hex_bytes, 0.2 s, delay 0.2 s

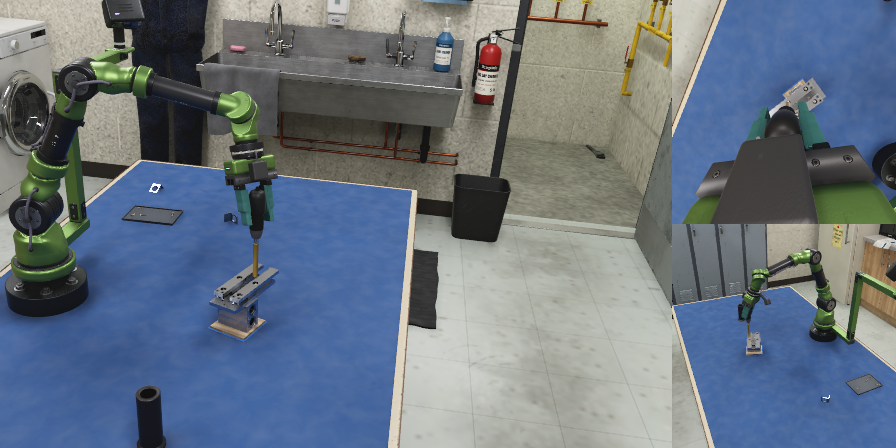R -124 579 1250, 19 94 -28, -83 0 -56, 40. Camera 832, 3 42 91, 100 -6 0

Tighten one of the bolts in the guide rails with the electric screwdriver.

7D0805842813813807AE4
